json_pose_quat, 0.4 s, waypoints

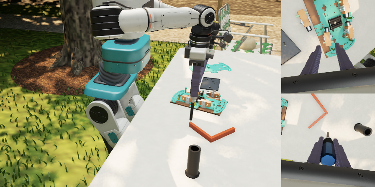R 400 -332 222, -1 0 -100, 0 -100 0, 28. L 378 62 84, -17 -34 -92, -39 -84 39, 41. Base. Camera 451 -1186 658, -25 85 -47, 96 27 -1
{"right": {"position": [0.400, -0.332, 0.222], "rotation": [0.001, 1.000, 0.000, -0.003], "gripper": 0.028}, "left": {"position": [0.378, 0.062, 0.084], "rotation": [0.190, 0.957, -0.214, -0.049], "gripper": 0.041}, "base": [0.000, 0.000, 0.000]}

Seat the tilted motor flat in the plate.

{"right": {"position": [0.399, -0.331, 0.223], "gripper": 0.018}, "left": {"position": [0.369, 0.047, 0.044], "rotation": [0.190, 0.956, -0.218, -0.050]}}
